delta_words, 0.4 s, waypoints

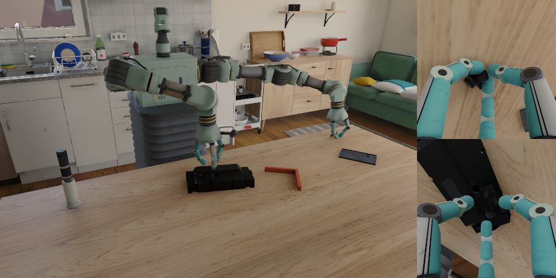R 7 517 949, 8 100 0, -72 6 -69, 41, tips 0 -28 147, 25 14 146, -24 14 147. L 660 610 1394, 17 98 -6, 93 -18 -31, 10, tips 0 10 143, 14 -5 144, -13 -5 144. Base. Camera 625, 0 41 91, 100 1 0

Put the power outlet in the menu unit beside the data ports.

R right 0 open 1t500500500i500500500m500500500 L left 1 up 39 close 10t500500500i493501497m507501497 B500500500
